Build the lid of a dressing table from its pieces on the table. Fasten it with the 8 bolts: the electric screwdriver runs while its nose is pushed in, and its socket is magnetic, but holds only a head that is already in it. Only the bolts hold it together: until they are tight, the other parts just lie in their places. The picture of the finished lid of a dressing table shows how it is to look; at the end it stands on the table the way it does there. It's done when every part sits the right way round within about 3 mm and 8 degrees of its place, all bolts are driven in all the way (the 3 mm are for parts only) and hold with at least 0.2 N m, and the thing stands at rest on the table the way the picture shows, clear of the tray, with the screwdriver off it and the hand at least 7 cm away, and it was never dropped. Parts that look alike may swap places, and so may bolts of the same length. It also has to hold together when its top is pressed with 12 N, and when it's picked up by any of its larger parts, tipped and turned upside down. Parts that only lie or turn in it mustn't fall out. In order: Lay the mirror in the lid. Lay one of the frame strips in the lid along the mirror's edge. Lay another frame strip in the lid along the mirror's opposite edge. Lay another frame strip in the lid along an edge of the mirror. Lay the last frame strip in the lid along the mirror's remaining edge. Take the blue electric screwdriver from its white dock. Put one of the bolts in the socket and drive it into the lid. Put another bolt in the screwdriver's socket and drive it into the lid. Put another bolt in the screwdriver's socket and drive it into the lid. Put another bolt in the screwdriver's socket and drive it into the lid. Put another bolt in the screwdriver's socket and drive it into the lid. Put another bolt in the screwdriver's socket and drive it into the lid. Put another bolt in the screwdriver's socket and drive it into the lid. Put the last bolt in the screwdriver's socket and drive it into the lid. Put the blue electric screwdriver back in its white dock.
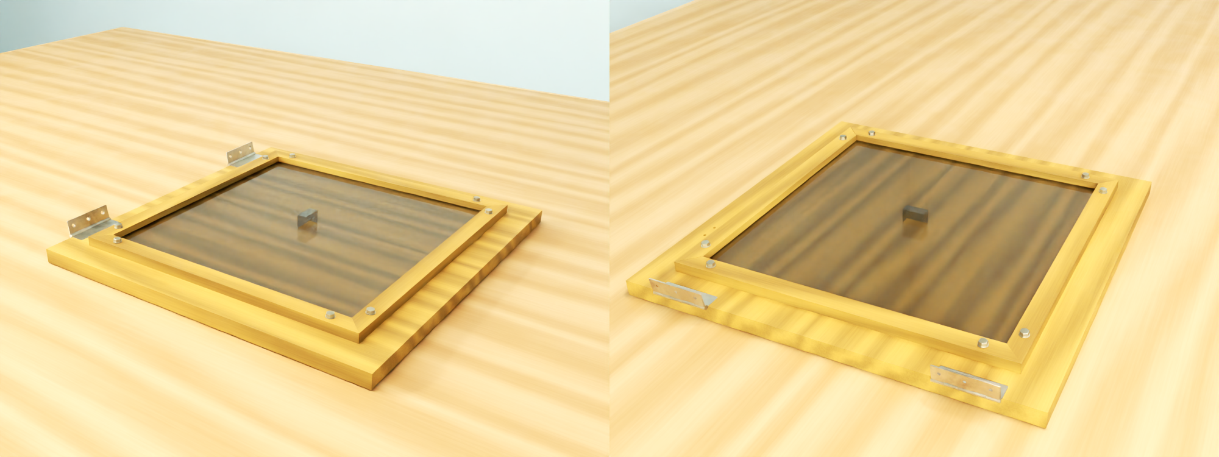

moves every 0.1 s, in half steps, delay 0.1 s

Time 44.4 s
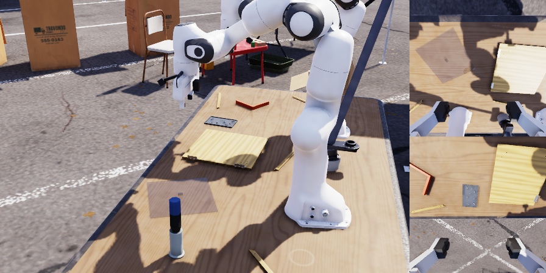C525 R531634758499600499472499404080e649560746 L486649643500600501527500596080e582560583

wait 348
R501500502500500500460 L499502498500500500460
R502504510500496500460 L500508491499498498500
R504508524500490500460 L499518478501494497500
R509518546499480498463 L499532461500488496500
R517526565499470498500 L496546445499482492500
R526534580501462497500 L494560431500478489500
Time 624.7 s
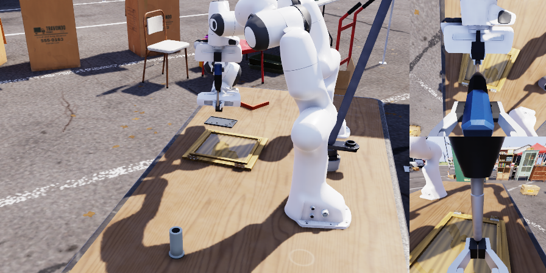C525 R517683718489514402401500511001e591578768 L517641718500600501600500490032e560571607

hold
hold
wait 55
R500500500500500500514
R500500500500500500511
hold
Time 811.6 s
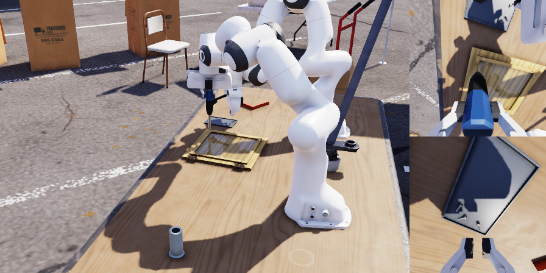C525 R536713772499600500488500599012e609576790 L508675731501600501599500490032e544590621

hold
hold
hold
hold
hold
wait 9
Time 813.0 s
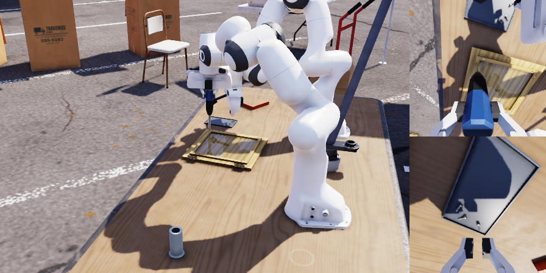C525 R536713772499600500488500599012e609576790 L508675731501600501599500490032e544590621

hold
hold
hold
hold
hold
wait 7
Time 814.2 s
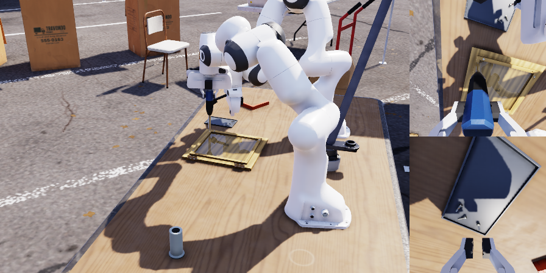C525 R536713772499600500488500599012e609576790 L508675731501600501599500490032e544590621

hold
hold
hold
hold
hold
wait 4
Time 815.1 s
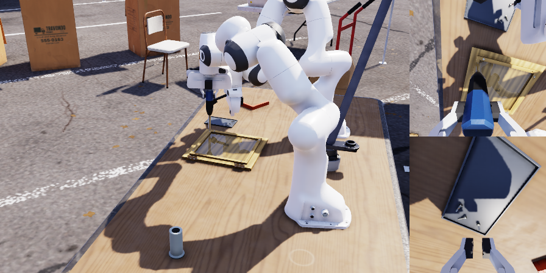C525 R536713772499600500488500599012e609576790 L508675731501600501599500490032e544590621

hold
hold
hold
hold
hold
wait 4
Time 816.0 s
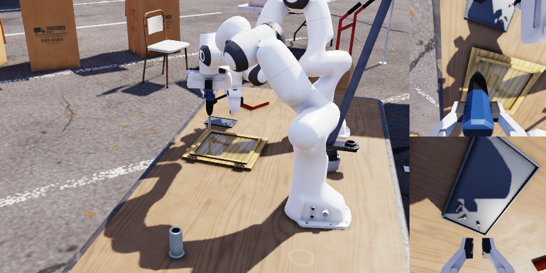C525 R536713772499600500488500599012e609576790 L508675731501600501599500490032e544590621

hold
hold
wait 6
R500508500500496500500 L498498501
R500520500500492500500 L496498500
R501530502500488500500 L496500500
